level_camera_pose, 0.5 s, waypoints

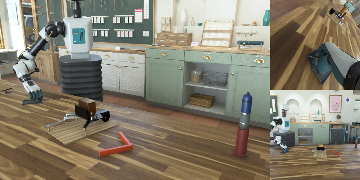R -621 472 1442, 2 99 12, 81 5 -59, 4, tips 17 33 106, 18 61 107, 6 43 74, -10 40 66, -21 39 59. Base. Camera 474, 0 27 96, 100 0 0
R345618611502599512581505441004t500500500i500500500m500500500r500500500l500500500 B500500500

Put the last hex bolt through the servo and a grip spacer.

R345618611502599512581505441005t499499501i500501501
